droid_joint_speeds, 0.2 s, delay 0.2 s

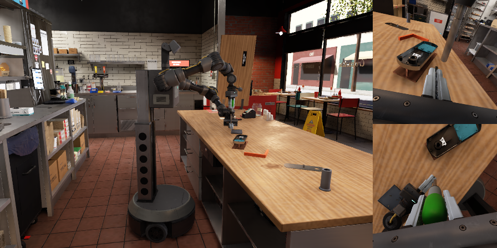R joints 114 -6 -114 76 -71 28 24, 556 3 1022, 2 -1 -100, -55 -84 0, 35. L joints 73 25 -124 75 23 34 -106, 563 11 855, 0 -97 -23, -100 0 0, 2. Torso joints 726. Base. Camera 375 -1977 1272, -8 98 -19, 100 8 0

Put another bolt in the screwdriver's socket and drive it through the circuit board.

[-0.08, -0.06, -0.09, -0.17, 0.02, 0.04, -0.11, 1.00, 0.00, 0.00, 0.00, 0.00, 0.00, 0.00, 0.00, 1.00, 0.000, 0.000, 0.000, 0.00]
